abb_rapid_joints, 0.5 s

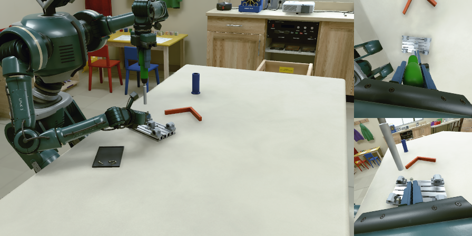R joints 17 25 -37 105 84 -52 124, 407 31 82, 12 94 -33, 99 -13 1, 3. L joints 105 25 -84 103 107 -99 -40, 396 55 290, -2 0 -100, 87 -50 -1, 36. Torso joints 353. Base. Camera 1052 -1245 682, -34 85 -39, 93 37 -1
T_ROB_R: MoveAbsJ [17.3,25.2,-37.1,105.3,83.9,-51.9,124.1], vmax, fine, tool0;
T_ROB_R: g_MoveTo 2.8;
T_ROB_L: MoveAbsJ [105.0,25.2,-83.6,103.2,107.1,-99.1,-39.7], vmax, fine, tool0;
T_ROB_L: g_MoveTo 36.2;
Set_torso [353.5];
Set_base [0.0,0.0,0.0];

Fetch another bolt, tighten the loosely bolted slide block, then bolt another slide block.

T_ROB_R: MoveAbsJ [8.2,25.2,-32.3,108.5,88.3,-43.3,117.7], vmax, fine, tool0;
T_ROB_R: g_MoveTo 0.0;
T_ROB_L: MoveAbsJ [105.1,19.8,-83.5,98.3,106.4,-98.9,-39.1], vmax, fine, tool0;
T_ROB_L: g_MoveTo 26.2;
